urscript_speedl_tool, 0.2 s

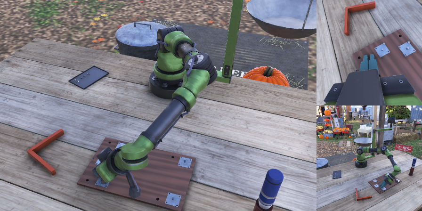R -180 710 567, -54 74 40, 59 0 80, 7. Camera 1502, -1 64 77, 100 1 0

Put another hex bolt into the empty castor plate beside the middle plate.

speedl(in_tool([-0.006, 0.005, -0.004, -0.06, 0.14, 0.06]), a=5)
rq_move(235)
